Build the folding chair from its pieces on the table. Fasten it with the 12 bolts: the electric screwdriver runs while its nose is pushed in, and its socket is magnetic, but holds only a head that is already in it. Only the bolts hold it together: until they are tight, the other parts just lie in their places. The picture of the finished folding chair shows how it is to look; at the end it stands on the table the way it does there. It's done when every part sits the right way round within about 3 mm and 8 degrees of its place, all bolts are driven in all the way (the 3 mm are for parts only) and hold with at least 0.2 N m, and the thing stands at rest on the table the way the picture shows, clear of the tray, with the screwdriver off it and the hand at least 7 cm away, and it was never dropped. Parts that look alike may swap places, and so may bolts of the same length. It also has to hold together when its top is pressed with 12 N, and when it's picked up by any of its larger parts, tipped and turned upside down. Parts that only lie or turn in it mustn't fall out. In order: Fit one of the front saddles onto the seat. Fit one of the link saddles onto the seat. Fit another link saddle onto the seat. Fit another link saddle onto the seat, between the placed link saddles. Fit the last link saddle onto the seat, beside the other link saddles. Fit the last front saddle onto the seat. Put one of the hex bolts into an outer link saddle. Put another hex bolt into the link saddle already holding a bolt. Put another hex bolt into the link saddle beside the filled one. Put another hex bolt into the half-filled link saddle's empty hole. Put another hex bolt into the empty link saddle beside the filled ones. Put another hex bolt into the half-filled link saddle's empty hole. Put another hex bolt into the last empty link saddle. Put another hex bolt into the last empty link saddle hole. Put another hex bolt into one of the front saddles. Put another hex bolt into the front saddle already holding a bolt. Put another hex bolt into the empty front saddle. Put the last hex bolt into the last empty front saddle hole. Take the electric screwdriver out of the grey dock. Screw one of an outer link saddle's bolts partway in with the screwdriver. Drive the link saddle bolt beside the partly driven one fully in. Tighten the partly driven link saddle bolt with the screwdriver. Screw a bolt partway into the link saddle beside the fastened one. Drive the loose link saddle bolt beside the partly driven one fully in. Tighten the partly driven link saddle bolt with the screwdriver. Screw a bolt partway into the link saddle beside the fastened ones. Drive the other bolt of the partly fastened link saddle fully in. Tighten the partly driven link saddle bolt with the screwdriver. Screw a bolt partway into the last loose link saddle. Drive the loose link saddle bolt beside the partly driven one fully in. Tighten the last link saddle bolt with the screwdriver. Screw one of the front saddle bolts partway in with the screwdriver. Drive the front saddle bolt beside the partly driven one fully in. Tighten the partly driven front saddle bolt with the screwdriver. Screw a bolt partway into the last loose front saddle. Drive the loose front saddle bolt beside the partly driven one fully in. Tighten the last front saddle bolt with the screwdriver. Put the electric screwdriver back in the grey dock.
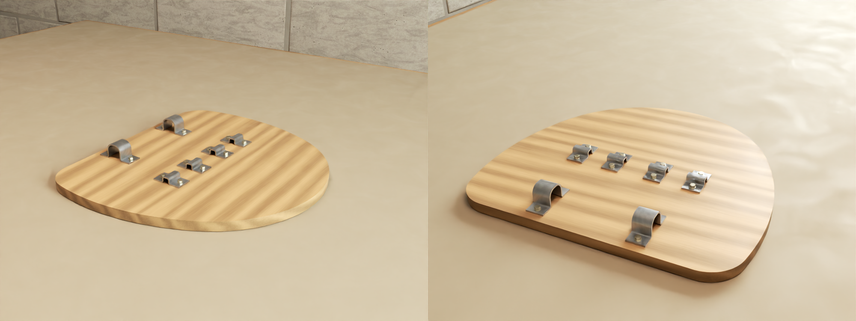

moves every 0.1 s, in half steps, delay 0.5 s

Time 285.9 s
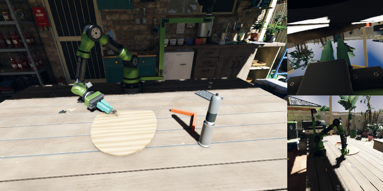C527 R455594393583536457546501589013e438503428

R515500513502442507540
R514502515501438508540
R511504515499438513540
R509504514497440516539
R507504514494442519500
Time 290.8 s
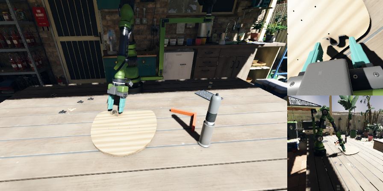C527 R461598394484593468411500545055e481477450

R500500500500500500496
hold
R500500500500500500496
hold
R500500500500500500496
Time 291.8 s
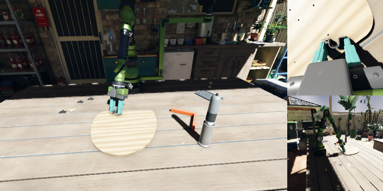C527 R461600394484593468411500545035e481478448

R500500500500500500496
hold
R500500500500500500496
hold
hold
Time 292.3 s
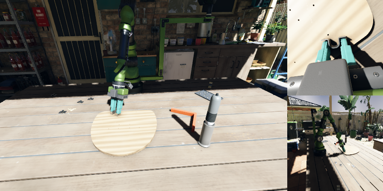C527 R461600394484593468411500545027e481478448

hold
R500500500500500500496
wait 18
R501496498
R501494498
R501488498
R500482500
R499480502504504498500
R496482502511508494500
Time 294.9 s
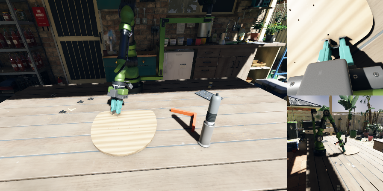C527 R461600394484593468411500545021e481478448

R496488505521516489500
R498492506529522483500
R500498506535528475500
R502500504538532469500
R503500505539536465500
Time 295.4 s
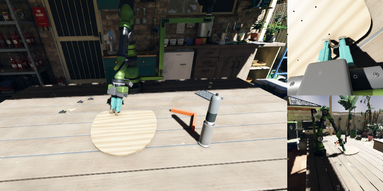C527 R461596394484594470411500546021e478476452

R503498505539536462500
R503498503536536459500
R503498503533536460500
R504496501530534457500
R504494498527534454500
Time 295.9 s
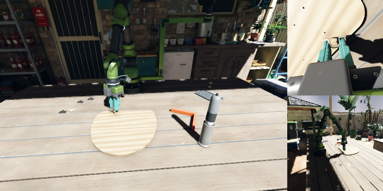C527 R460594395501600501425501566021e471480444

R504492495523536453500
R504492493520536451500
R502490491517536451500
R502490491514536451500
R502494491510532453500
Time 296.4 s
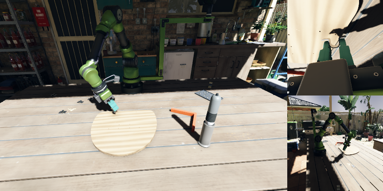C527 R461593396547585524454500589021e459489431

R499502492506528457500
R498510493502522470500
R498518496502514480500
R500518497501506490500
R500514497
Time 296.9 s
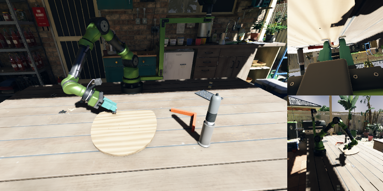C527 R462591393585551513485500599021e442501426

R500508500
R500504500
R500502500
hold
hold
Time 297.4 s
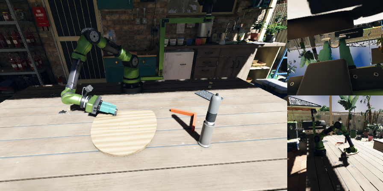C527 R461594392593536503497500600021e434509425

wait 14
R500502500
R500506500
R501510498
R501510498
R501508498
R500504500
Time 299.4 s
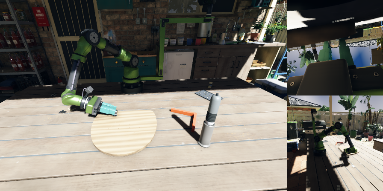C527 R461595392593536503496500600021e434510424

R500500500
hold
hold
hold
hold
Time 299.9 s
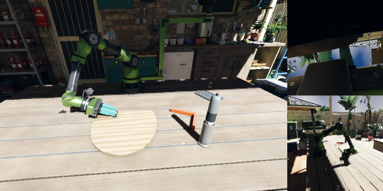C527 R462597392593536503496500600021e434511424

hold
hold
hold
hold
hold
hold
hold
hold
R500500500500500500537
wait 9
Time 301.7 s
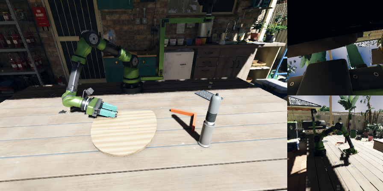C527 R462597392593536503496500600058e434511424

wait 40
R500498500
R500492500
R499484502
R499468502
R499456502
R495450503500502506500
R489450509501504514536
R483460520500508527500
R474474530500510540500
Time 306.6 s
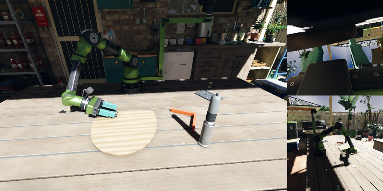C527 R461595392593536503496500600058e435508425

R464486538502514552500
R457494542504516559500
R452494546505516563500
R451492547507514562500
R451490547510514562500
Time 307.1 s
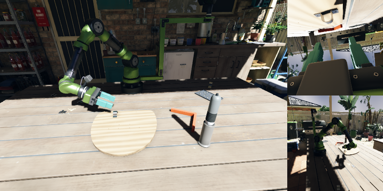C527 R458583395587550499501500600065e444493434

R451488547512516562500
R449486549514516563500
R449486551515516561500
R449484551518516561500
R449482551519516560500
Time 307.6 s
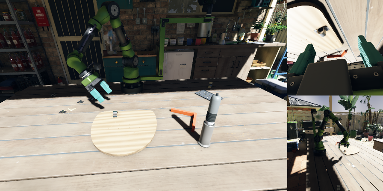C527 R445580408542591492517501599094e463477453

R449480551522516560500
R452478551524518558500
R456478547522516554500
R461480541520512547500
R474484530516510533500
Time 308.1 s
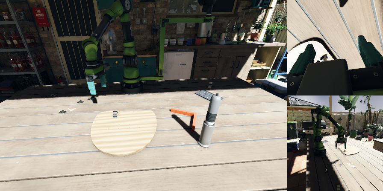C527 R433576420492600502530501595094e473473472

R483490520510506519500
R492496509505502510500
hold
hold
hold
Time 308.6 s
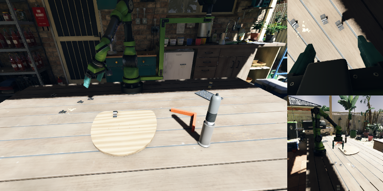C527 R422571432449583523542501591094e475473473

hold
hold
hold
hold
hold
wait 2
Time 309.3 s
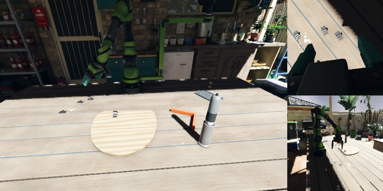C527 R420570434445579526543501590094e474473472

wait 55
R499500502500500500496
R492502503
R483504507498500496500
R467510511497498492500
R447516515494496489496
R429522520493494486500
R418522524492492482496
R412524527492492479500
R411524528492494479496
R408522529492494482500
R408520526492492482496
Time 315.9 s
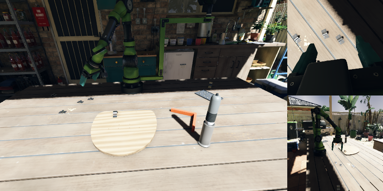C527 R411573437450583523542501591086e472473470

R408522523493492481500
R408524523493492481496
R409526524493492481500e409540479
R411526526493492481496e409550476
R412526527493492481500e411560475
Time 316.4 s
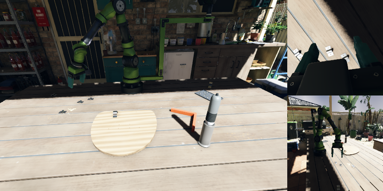C527 R387579444465592514536500593074e460476459

R412524527493492481496e411570477
R417526528493492481500e413582474
R422528528495492482496e419594471
R437528520496494486500e434592472
R453524512497496492496e452582476
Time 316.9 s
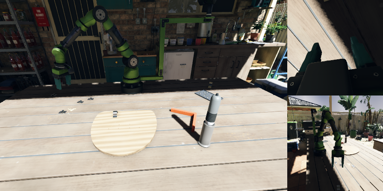C527 R363586451482598506530499595066e435488453

R471520506498496496500
R487514502e488528489
R496506502
hold
R500500500
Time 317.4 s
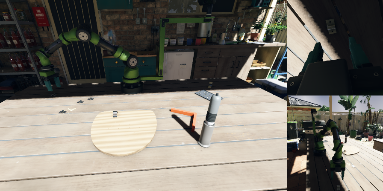C527 R343593457499600501525499597054e416512446

R500500500500500500503
R500500500
hold
hold
R500500500500500500496
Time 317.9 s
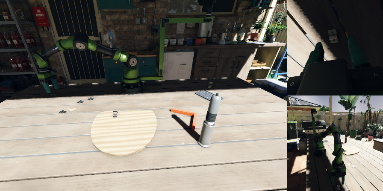C527 R340596458500600500524500597054e414516445

hold
hold
hold
hold
hold
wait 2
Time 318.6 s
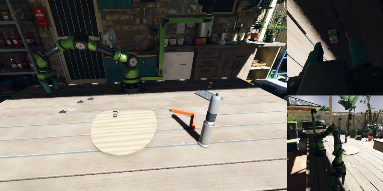C527 R341596458500600500524500597052e414516445

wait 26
R498504499500500500496
R496512499
R496524499e494524489
R494536498500502500500e492536482
R494534498
R497526500500500500496e495524488
R499514502
R500506497500500500496
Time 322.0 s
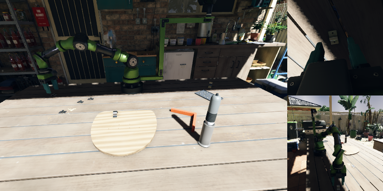C527 R340599458500600500524500597048e413518444

hold
R500500500500500500496
hold
R500500500500500500496
hold
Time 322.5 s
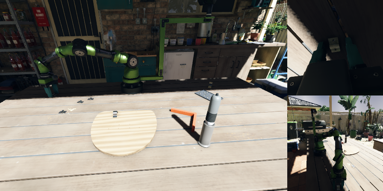C527 R339604458500600500524500597040e412524442

R500500500500500500496
hold
R500500500500500500496
hold
R500498500500500500496
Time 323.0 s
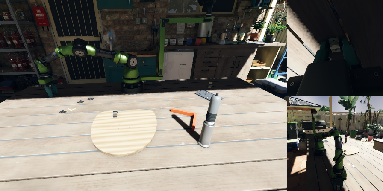C527 R339604457500600500524500597032e412524442

hold
R500500500500500500496
hold
hold
hold
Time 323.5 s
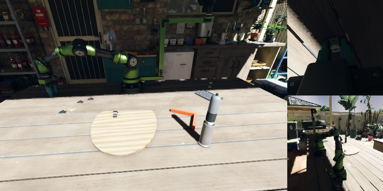C527 R339604458500600500524500597020e412524442

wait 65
R500496500
R500490500e504500493
R500476500
R501464498
R510456495500496500500
R523458489500492500500
R541466478500486500500
R559478464500480500500
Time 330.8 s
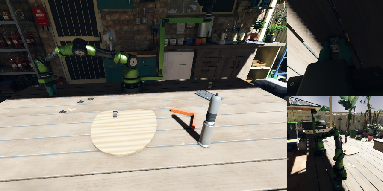C527 R339602457500600500524500597020e412523441

R574490456500474500500e563452459
R583498454501470498500
R589500450501470498500
R590498449501468498500
R590498449500468497500
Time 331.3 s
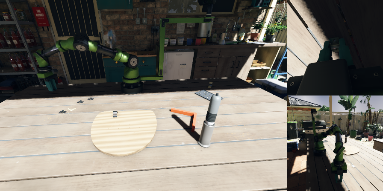C527 R348592453499600500514500599020e421512437

R589498450498468499500
R587500449500470500500
R589500448501470498500e571468496
R590500446501470498500
R590500446498468499500
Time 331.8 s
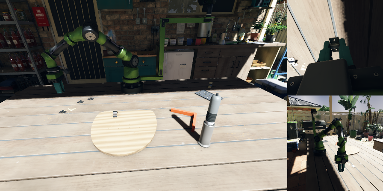C527 R368591441499600501489499599020e440499429

R590502446498468499500
R590500446501470498500
R592498447501470498500
R590500449500468500500e558482516
R589500448498468499500
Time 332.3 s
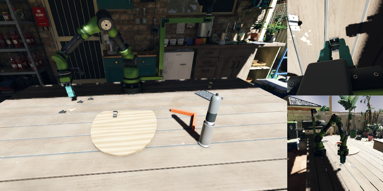C527 R393591427499600500461499592020e459490430

R586498448498470499500
R587498449500470500500
R590498449500468500500
R590498449501468498500
R590500449501470498500
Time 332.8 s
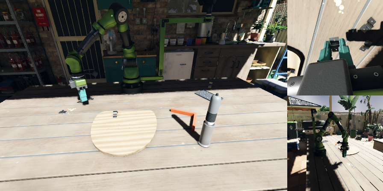C527 R419592411499600500433500575020e475484435

R589500448498470499500
R589500448498468499500e537506500
R589500448498468499500
R589502450500470500500
R589500450500470500500
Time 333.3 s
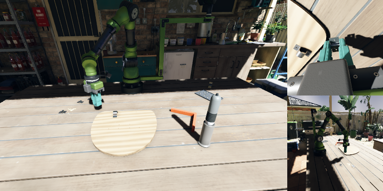C527 R441591399499600500416499555020e485482439

R590498449500468500500
R590498449498468499500
R589500448498470499500
R581506454501474498500
R564516463501478498500
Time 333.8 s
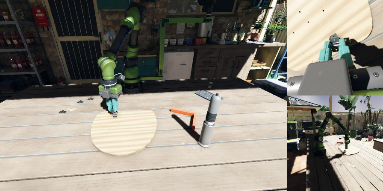C527 R465591385499600500404500529020e494485438

R545524476498484499500
R525528487498492499500
R510526495
R500520497
R498512499
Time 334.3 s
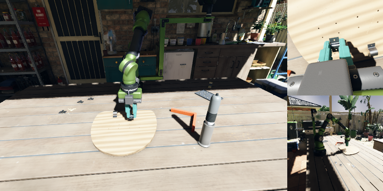C527 R489592371500600501400500500020e502490433

R498506499
hold
hold
hold
hold
